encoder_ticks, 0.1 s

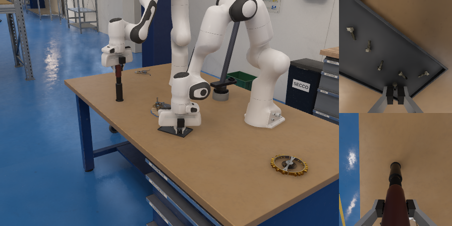R joints -25 3 32 138 -3 39 -93, 547 -296 190, 0 0 -100, -98 -22 0, 35. L joints 11 25 2 144 -3 11 75, 498 256 17, 0 0 -100, -87 50 0, 7. Camera 1313 1358 713, -52 -76 -40, -83 56 2
1766,2087,2413,3623,2017,2488,987,35,2172,2334,2067,3688,2013,2169,2907,7

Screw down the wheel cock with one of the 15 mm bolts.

1766,2086,2413,3623,2017,2486,987,0,2172,2338,2067,3688,2012,2165,2907,8
